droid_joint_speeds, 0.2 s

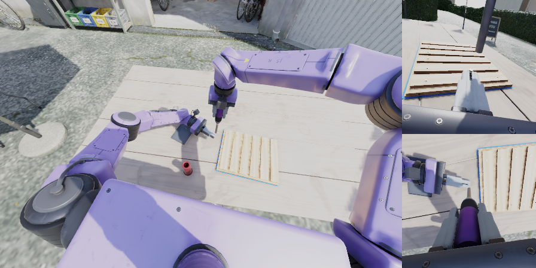R joints 123 8 61 88 101 85 37, 478 21 1031, 0 0 -100, 7 -100 0, 30. L joints 66 25 70 53 28 -90 80, 484 31 835, -34 -93 -12, -94 35 0, 2. Torso joints 769. Base. Camera 116 15 1468, 49 11 -86, 22 -97 0

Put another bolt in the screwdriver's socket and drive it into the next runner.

[-0.05, -0.01, -0.02, -0.01, -0.02, -0.05, 0.03, 0.78, 0.00, 0.00, 0.00, 0.00, 0.00, 0.00, 0.00, 1.00, 0.000, 0.000, 0.000, 0.00]
